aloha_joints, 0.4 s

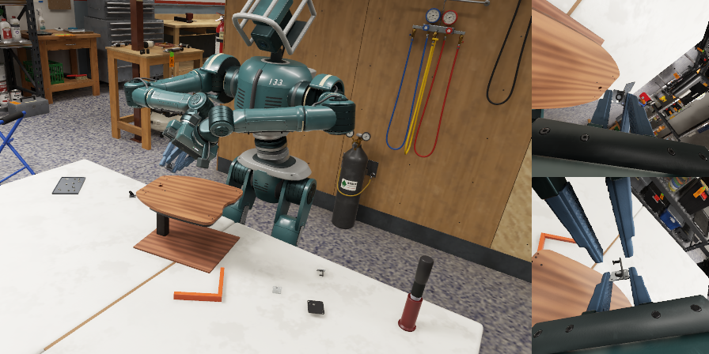R joints 81 26 -83 114 -140 91 29, 513 -40 317, 70 4 -71, 60 -58 56, 27. L joints 100 30 -102 84 -50 51 75, 527 -1 343, 2 -68 -73, 57 -59 57, 26. Torso joints 462. Base. Camera 1336 731 808, -80 -44 -41, -52 85 10
[1.743, 0.521, -1.772, 1.460, -0.868, 0.896, 1.317, 0.24, 1.417, 0.446, -1.447, 1.991, -2.451, 1.585, 0.510, 0.24, 0.462, 0.000, 0.000, 0.000]

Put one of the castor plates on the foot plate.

[1.715, 0.483, -1.781, 1.442, -0.882, 0.858, 1.324, 0.24, 1.417, 0.445, -1.447, 1.991, -2.451, 1.585, 0.510, 0.15, 0.462, 0.000, 0.000, 0.000]
